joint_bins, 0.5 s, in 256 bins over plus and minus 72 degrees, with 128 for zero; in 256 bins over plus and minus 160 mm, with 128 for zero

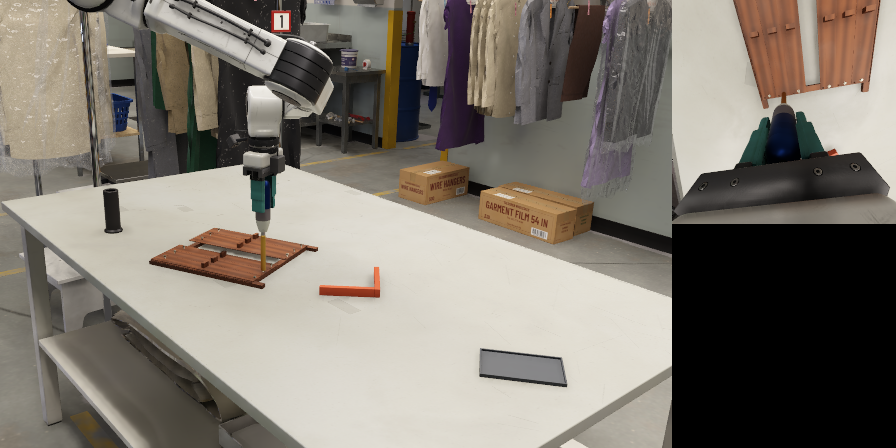R joints 55 69 -114 107 -118 75 -55, 679 29 174, -1 0 -100, 90 43 -1, 34. Torso joints 605. Base. Camera -189 -1248 644, 61 72 -32, 77 -64 3

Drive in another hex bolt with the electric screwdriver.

128 128 128 128 128 128 128 1 128 128 128 128
